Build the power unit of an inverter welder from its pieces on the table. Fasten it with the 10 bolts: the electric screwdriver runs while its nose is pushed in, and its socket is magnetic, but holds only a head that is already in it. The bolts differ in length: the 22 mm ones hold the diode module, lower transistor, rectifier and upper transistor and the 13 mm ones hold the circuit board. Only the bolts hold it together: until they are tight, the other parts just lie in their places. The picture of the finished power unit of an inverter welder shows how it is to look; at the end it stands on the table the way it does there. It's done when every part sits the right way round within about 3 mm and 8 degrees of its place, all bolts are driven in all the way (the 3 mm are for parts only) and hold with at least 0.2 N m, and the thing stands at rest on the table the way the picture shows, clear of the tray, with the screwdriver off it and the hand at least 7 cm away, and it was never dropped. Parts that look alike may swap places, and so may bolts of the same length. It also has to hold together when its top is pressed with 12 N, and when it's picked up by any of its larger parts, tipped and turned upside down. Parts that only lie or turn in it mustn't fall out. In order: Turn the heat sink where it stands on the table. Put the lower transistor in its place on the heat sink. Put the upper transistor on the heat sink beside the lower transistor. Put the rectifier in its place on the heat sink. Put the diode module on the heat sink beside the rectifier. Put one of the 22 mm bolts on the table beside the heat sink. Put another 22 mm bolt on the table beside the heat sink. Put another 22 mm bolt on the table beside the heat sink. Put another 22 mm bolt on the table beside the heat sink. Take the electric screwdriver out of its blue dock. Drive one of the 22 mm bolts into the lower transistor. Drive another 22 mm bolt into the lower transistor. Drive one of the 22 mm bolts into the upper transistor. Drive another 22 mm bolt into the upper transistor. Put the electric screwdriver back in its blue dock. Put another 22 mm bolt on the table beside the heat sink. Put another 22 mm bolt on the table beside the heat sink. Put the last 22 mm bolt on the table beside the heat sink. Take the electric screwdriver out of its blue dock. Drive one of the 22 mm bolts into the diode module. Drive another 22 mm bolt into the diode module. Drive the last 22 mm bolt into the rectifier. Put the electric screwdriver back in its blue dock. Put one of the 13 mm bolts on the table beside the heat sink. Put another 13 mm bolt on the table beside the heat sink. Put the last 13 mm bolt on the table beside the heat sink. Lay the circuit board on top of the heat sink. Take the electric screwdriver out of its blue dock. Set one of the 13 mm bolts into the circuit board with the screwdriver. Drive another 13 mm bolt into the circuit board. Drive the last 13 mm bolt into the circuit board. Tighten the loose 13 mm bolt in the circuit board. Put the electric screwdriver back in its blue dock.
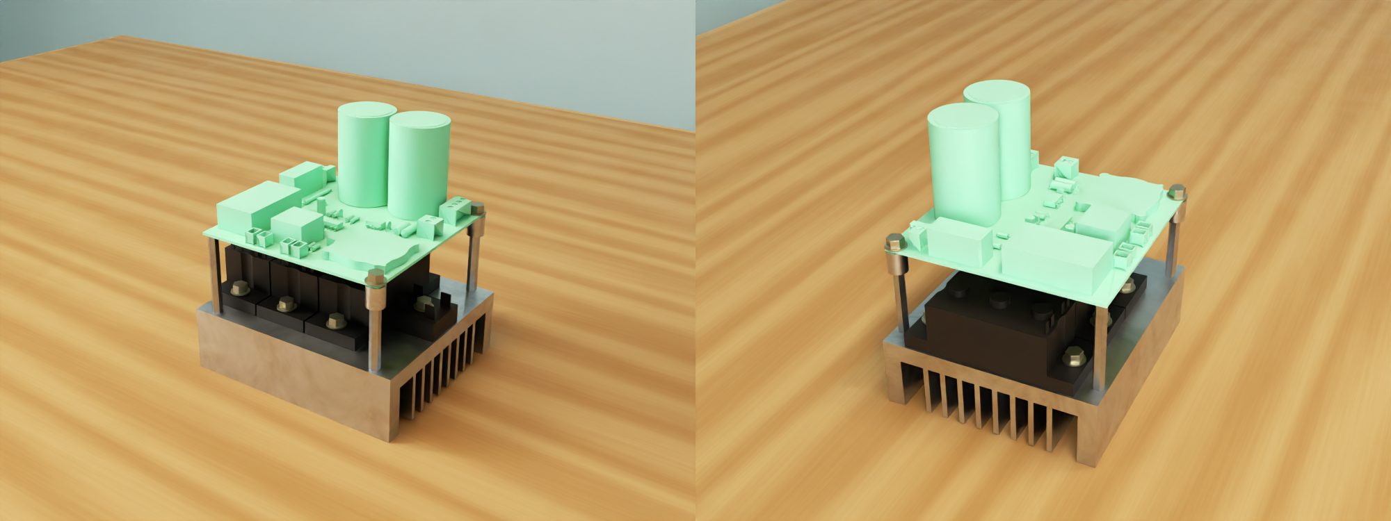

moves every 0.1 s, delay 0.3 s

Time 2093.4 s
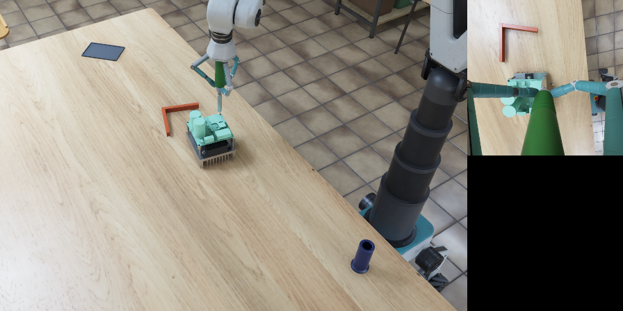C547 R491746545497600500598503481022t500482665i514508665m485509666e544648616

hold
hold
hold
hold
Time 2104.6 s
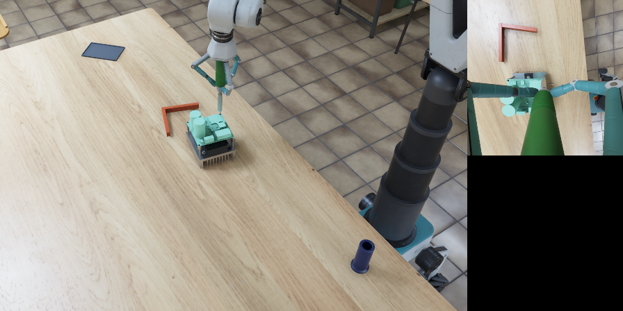C547 R491746545497600500598503481022t500481665i514508665m485508666e545647616

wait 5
Ri483487488
hold
hold
hold
hold
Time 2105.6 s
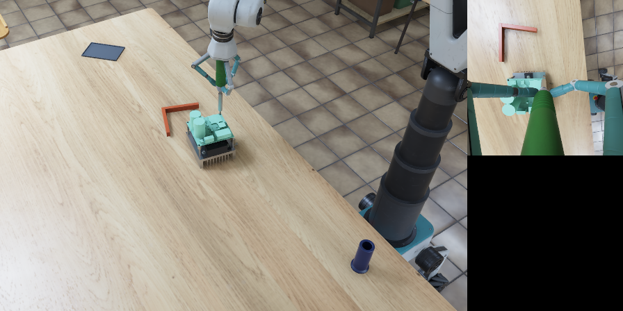C547 R491745545497600500598503481022t500481665i514508665m485508666e545647616

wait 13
Rm519487486
hold
hold
hold
hold
hold
hold
hold
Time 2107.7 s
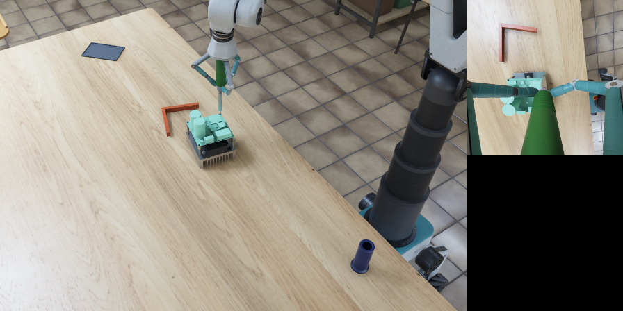C547 R491745545497600500598503481022t500481665i514507665m485508666e545647616

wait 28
Ri483486488
hold
hold
hold
Ri482487488
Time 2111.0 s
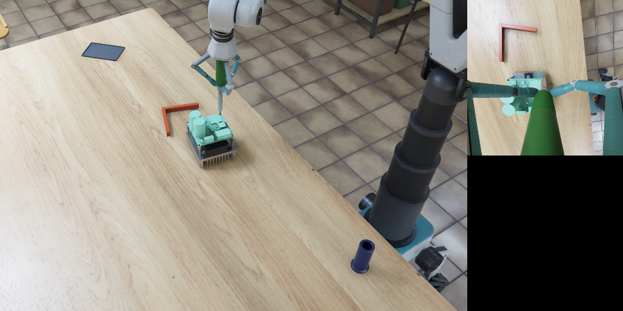C547 R491745545497600500598503481022t500481665i514507665m485508666e545647616

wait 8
Rm518487486
hold
hold
hold
hold
hold
hold
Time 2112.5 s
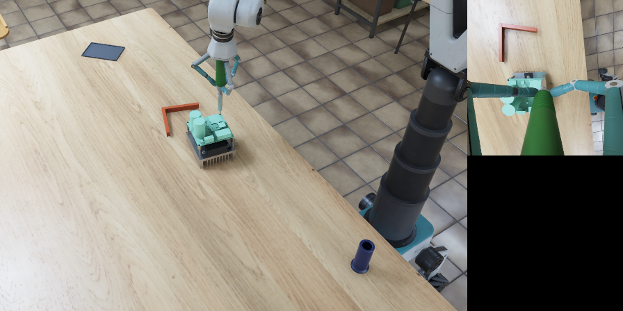C547 R491745545497600500598503481022t500481665i514507665m485508666e545647616

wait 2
R502498500
hold
R502499500
R502500500
R502501500
R502501499
R501501499
R501501499
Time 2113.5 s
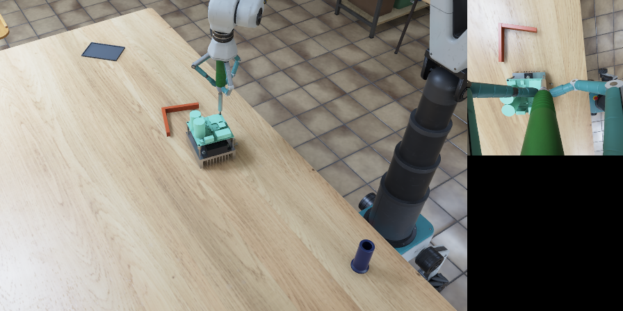C547 R492746545497600500598503481022t500481665i514507665m485508666e545647616

R501500500
hold
hold
hold
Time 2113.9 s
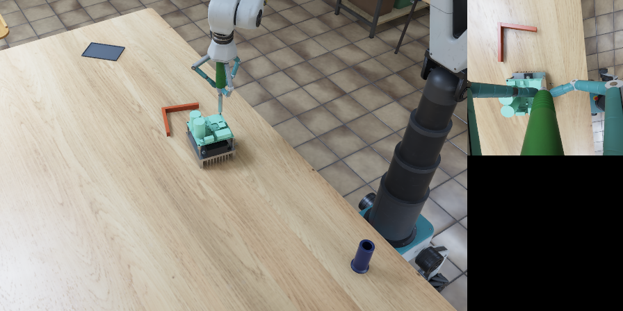C547 R492747545497600500598503481022t500481665i514507665m485508666e544648616

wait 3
R501498500501500500500
R500499500501500499500
R500501499
R500502499500500499500
R501502500500500499500
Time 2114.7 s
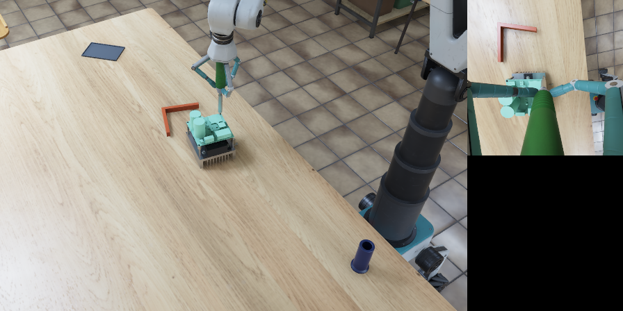C547 R491747545497600500598503481022t500481665i514507665m485508666e544648616

R502501500
hold
hold
hold
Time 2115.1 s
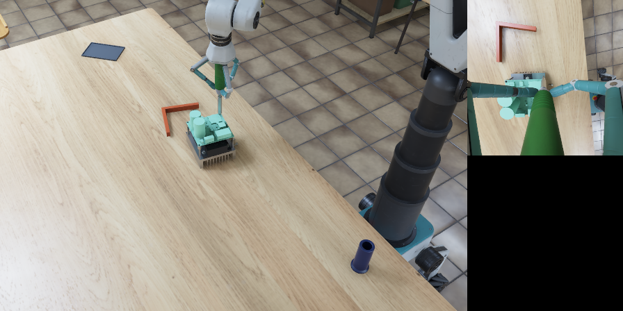C547 R491748545498600500598502481022t500481665i514507665m485508666e544648615

hold
hold
hold
hold
hold
hold
Rm518488487
hold
Ri482487487
hold
hold
hold
hold
hold
hold
hold
hold
hold
hold
hold
hold
hold
hold
hold
hold
hold
hold
hold
Ri482486487
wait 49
Rm517488488
hold
hold
R502501500
R502501500500501500500
hold
R502501500
R502501499
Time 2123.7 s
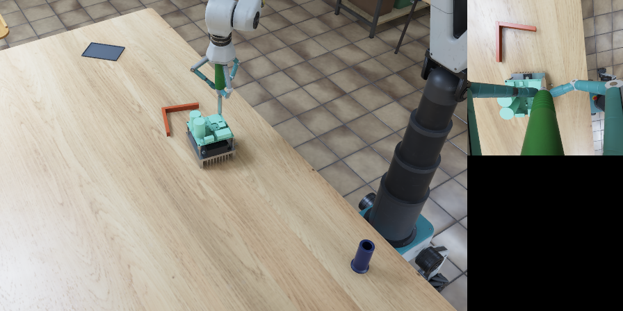C547 R491749545498600500598502481022t500481665i514507665m485508666e544649615

R502501499501501500500
R502502500
R502502500500501500500
hold
R502502500500501500500
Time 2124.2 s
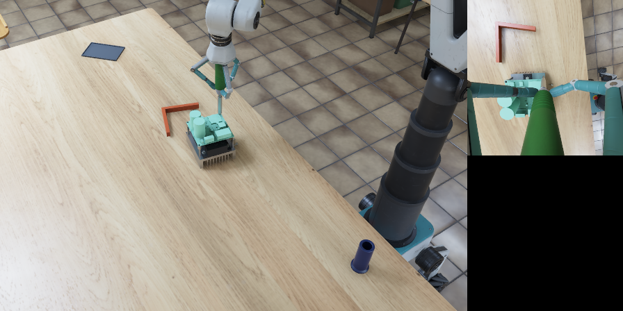C547 R491749545498600500598502480022t500481665i514507665m485508666e544649615

hold
hold
R502502500500501500500
hold
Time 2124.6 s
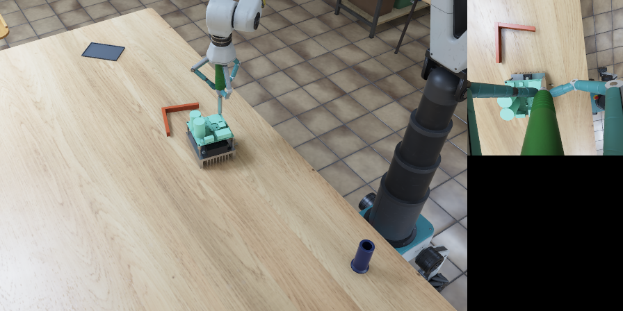C547 R491749545498600500598502479022t500481665i514507665m485508666e544649615

hold
R501501500500501499500
R501502500
Rt500517490
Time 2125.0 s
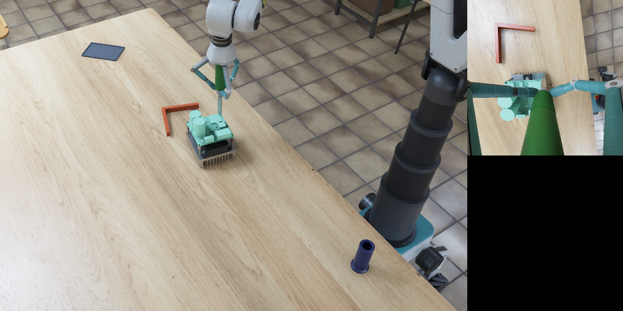C547 R491749545498600501598502478022t500481665i514507665m485508666e544649615

R502502500500501500500
hold
Rt500518489i482486486
R502502500500501500500
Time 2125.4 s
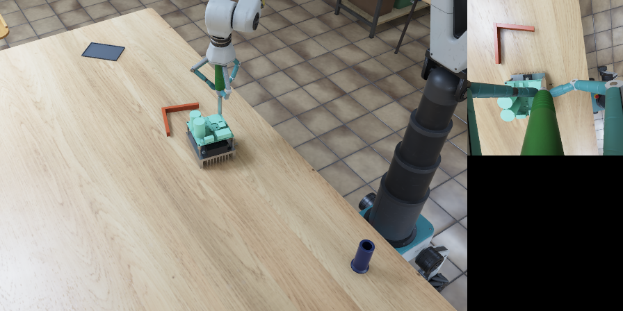C547 R491749545498600500597502477022t500481665i514507665m485508666e543649615

Rt500517490
hold
R502501500500501500500
Rt500518489
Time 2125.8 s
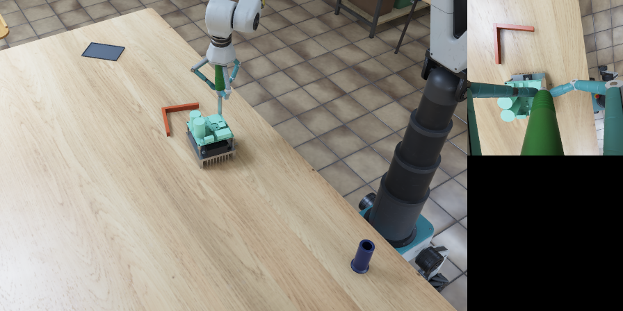C547 R491749545498600500597502476022t500481665i514507665m485508666e544649615

hold
Rt500517490
hold
hold
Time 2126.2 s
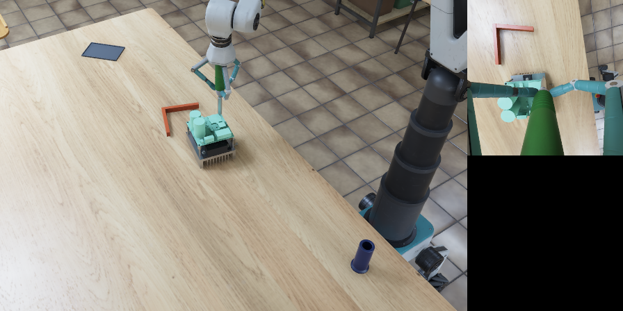C547 R491750545498600500597502475022t500481665i514507665m485508666e544649615

Rt500518489
hold
Rt500517490
hold
hold
Rt500518489
hold
Rt500517490
hold
hold
Rt500518489
hold
Rt500517490
hold
hold
Rt500518489
hold
hold
Rt500517490i481486486
hold
hold
Rt500518489
hold
hold
Rt500517490
hold
hold
Rt500518489
hold
hold
Rt500517490
hold
hold
Rt500518489
hold
hold
Rt500517490
hold
hold
Rt500518489
hold
hold
Rt500517490
hold
hold
hold
Rt500518489
hold
hold
Rt500517490
hold
hold
Rt500518489
hold
hold
Rt500517490m516488489
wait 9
Rt500518489
hold
hold
Rt500517490
hold
hold
hold
Rt500518489
hold
hold
Rt500517490
hold
hold
Rt500518489
hold
hold
Rt500517490
R502500500
R502498500
R502495500t500518489
R502490500
R501482500t500517490
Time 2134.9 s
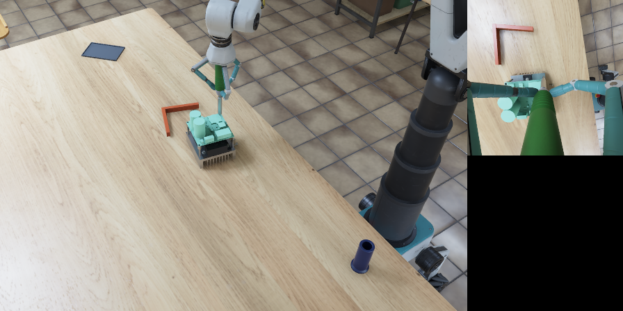C547 R491749545498600500597502475022t500481665i514507665m485508666e544649615

R501472499i481486485
R503465498501500501500m517489489
R505462497502499502500t500518489
R509463494504497505500
